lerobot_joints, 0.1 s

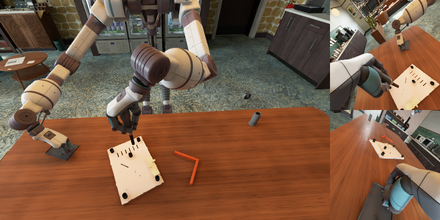R joints 32 46 -18 70 84 -73 -75, 644 -481 780, 1 0 -100, 43 90 1, 0, tips 24 49 133, 27 68 135, 9 56 79. L joints 65 10 -39 82 55 -88 -30, 754 -80 1074, 7 9 -99, -27 96 7, 5, tips 21 -44 152, 33 -80 156, 8 -59 149. Torso joints 554. Base. Camera 1112 38 1487, -73 3 -68, 5 100 -2
{"right_j1.pos": 31.9, "right_j2.pos": 45.8, "right_j3.pos": -17.7, "right_j4.pos": 69.8, "right_j5.pos": 84.1, "right_j6.pos": -72.8, "right_j7.pos": -74.9, "right_grip.pos": 0, "right_thumb_x.pos": 24.1, "right_thumb_y.pos": 48.9, "right_thumb_z.pos": 133.2, "right_index_x.pos": 27.5, "right_index_y.pos": 67.6, "right_index_z.pos": 135.1, "right_middle_x.pos": 9.0, "right_middle_y.pos": 56.0, "right_middle_z.pos": 78.8, "left_j1.pos": 64.7, "left_j2.pos": 9.7, "left_j3.pos": -39.3, "left_j4.pos": 82.1, "left_j5.pos": 55.5, "left_j6.pos": -88.2, "left_j7.pos": -30.3, "left_grip.pos": 4, "left_thumb_x.pos": 21.4, "left_thumb_y.pos": -44.3, "left_thumb_z.pos": 151.8, "left_index_x.pos": 33.4, "left_index_y.pos": -80.2, "left_index_z.pos": 155.8, "left_middle_x.pos": 8.3, "left_middle_y.pos": -59.2, "left_middle_z.pos": 149.3, "t1.pos": 554.5, "forward.pos": 0.0, "left.pos": 0.0, "turn_left.pos": 0.0}

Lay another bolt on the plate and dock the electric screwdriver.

{"right_j1.pos": 32.2, "right_j2.pos": 47.3, "right_j3.pos": -16.9, "right_j4.pos": 72.8, "right_j5.pos": 85.0, "right_j6.pos": -74.8, "right_j7.pos": -71.9, "right_grip.pos": 0, "right_thumb_x.pos": 26.0, "right_thumb_y.pos": 57.7, "right_thumb_z.pos": 128.9, "right_index_x.pos": 28.6, "right_index_y.pos": 59.5, "right_index_z.pos": 131.1, "right_middle_x.pos": 9.0, "right_middle_y.pos": 56.1, "right_middle_z.pos": 78.8, "left_j1.pos": 64.7, "left_j2.pos": 9.8, "left_j3.pos": -39.2, "left_j4.pos": 82.2, "left_j5.pos": 55.5, "left_j6.pos": -88.3, "left_j7.pos": -30.3, "left_grip.pos": 0, "left_thumb_x.pos": 25.4, "left_thumb_y.pos": -74.4, "left_thumb_z.pos": 138.8, "left_index_x.pos": 29.8, "left_index_y.pos": -53.6, "left_index_z.pos": 146.4, "left_middle_x.pos": 8.6, "left_middle_y.pos": -59.2, "left_middle_z.pos": 149.1, "t1.pos": 554.8, "forward.pos": -0.1, "left.pos": 0.0, "turn_left.pos": 0.0}
